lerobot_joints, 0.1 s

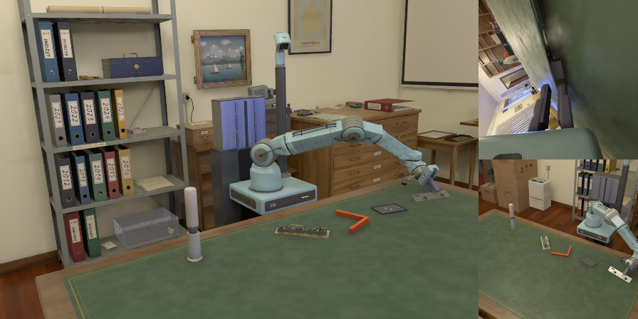R joints -39 70 33 64 -123 84 4, 601 492 20, 80 -21 -57, -55 14 -82, 12. Torso joints 421. Base. Camera 1636 -1056 608, -84 49 -24, 51 86 -4
{"j1.pos": -38.8, "j2.pos": 69.5, "j3.pos": 33.2, "j4.pos": 64.4, "j5.pos": -123.0, "j6.pos": 84.4, "j7.pos": 3.7, "grip.pos": 16, "t1.pos": 420.7, "forward.pos": 0.0, "left.pos": 0.0, "turn_left.pos": 0.0}

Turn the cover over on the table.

{"j1.pos": -38.7, "j2.pos": 69.4, "j3.pos": 33.2, "j4.pos": 64.4, "j5.pos": -122.9, "j6.pos": 84.4, "j7.pos": 3.6, "grip.pos": 0, "t1.pos": 420.7, "forward.pos": 0.0, "left.pos": 0.0, "turn_left.pos": 0.0}
